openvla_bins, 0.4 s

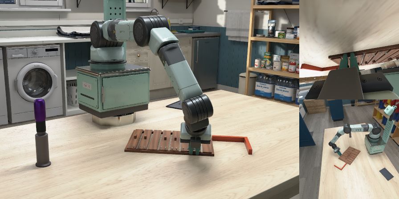R 152 170 1244, 5 64 77, -99 -4 10, 10. Camera 1243, 1 -97 -24

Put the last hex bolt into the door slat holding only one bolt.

129 121 127 128 128 128 27
